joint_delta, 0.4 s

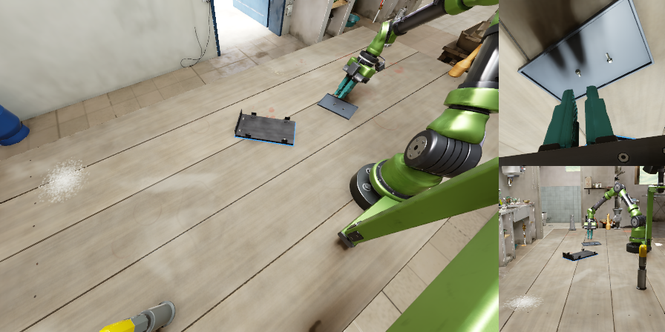R joints 55 38 23 97 -12 69 -141, 364 -199 58, 5 38 -92, -99 13 0, 14. Camera 37 463 531, 43 -28 -85, -55 -84 0

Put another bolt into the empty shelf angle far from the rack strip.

R510546517458468556417500
